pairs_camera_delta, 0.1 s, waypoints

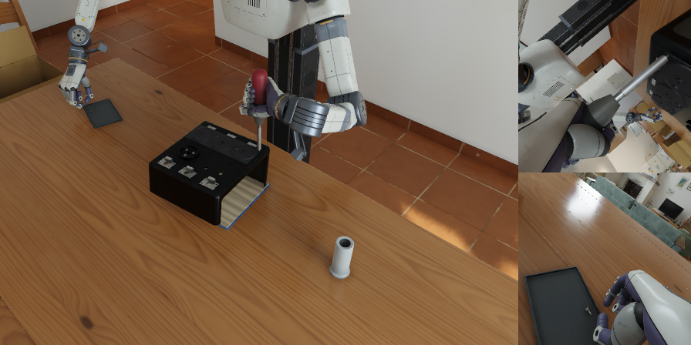R -589 -227 1500, 15 80 58, -36 59 -73, 3, tips 18 34 107, 18 60 108, 7 44 74, -10 41 66, -21 39 59. L -59 -172 1066, -97 -8 22, -23 52 -83, 0, tips 37 -65 102, 20 -35 73, 5 -33 72, -9 -28 68, -21 -28 66. Base. Camera 1611, 0 -75 -66

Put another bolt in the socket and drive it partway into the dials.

R: position x=+0 y=+1 z=+0 rotation rx=-0.2 ry=+0.3 rz=-0.2 grip=-1 thumb thumb_x=+0 thumb_y=+0 thumb_z=+0 index index_x=+0 index_y=+0 index_z=+0 middle middle_x=+0 middle_y=+0 middle_z=+0 ring ring_x=+0 ring_y=+0 ring_z=+0 little little_x=+0 little_y=+0 little_z=+0 | L: position x=+0 y=+4 z=+2 rotation rx=+0.5 ry=+0.0 rz=-0.6 thumb thumb_x=-2 thumb_y=-7 thumb_z=-4 index index_x=+2 index_y=-7 index_z=-21 middle middle_x=+0 middle_y=-13 middle_z=-15 ring ring_x=-3 ring_y=-16 ring_z=-13 little little_x=-2 little_y=-12 little_z=-21 | base forward=+0 left=+1 turn_left=+0.0
